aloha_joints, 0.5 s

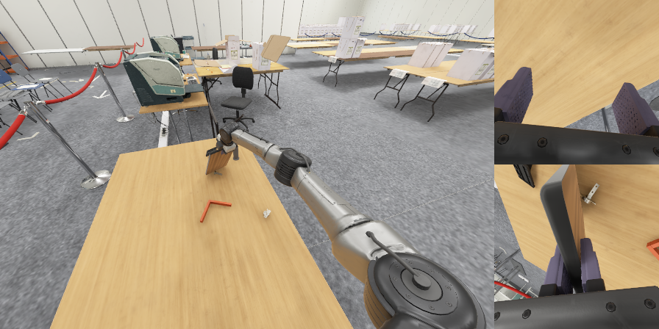R joints 71 47 -59 43 63 -62 -78, 707 -586 1018, 47 -16 -87, -82 28 -50, 13. L joints -26 61 10 143 60 -100 41, 251 371 945, 0 0 -100, 0 100 0, 94. Torso joints 391. Base. Head -56 42. Camera 206 -69 1548, 42 -62 -67, -83 -56 0
[-0.453, 1.067, 0.180, 2.498, 1.049, -1.745, 0.720, 1.00, 1.231, 0.812, -1.024, 0.749, 1.094, -1.087, -1.353, 0.14, 0.391, 0.000, 0.000, 0.000, -0.979, 0.729]

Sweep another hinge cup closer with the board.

[-0.452, 1.067, 0.177, 2.498, 1.049, -1.745, 0.721, 1.00, 1.141, 0.960, -1.003, 1.011, 1.123, -1.112, -1.292, 0.00, 0.391, 0.000, 0.000, 0.000, -0.979, 0.730]
